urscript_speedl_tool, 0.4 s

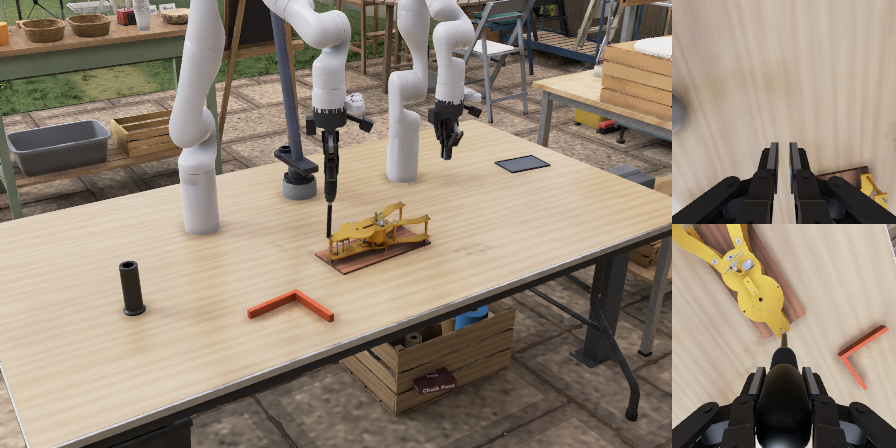R -16 624 1581, 1 100 0, 3 0 -100, 34. L 295 705 1909, 0 100 0, 37 0 -93, 10. Camera 876, 0 44 90, 100 1 0

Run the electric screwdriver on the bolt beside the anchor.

speedl(in_tool([0.000, 0.000, -0.003, 0.00, 0.00, 0.00]), a=5) # right
rq_move(182) # right
speedl(in_tool([0.000, 0.000, 0.000, 0.00, 0.00, 0.00]), a=5) # left
rq_move(225) # left
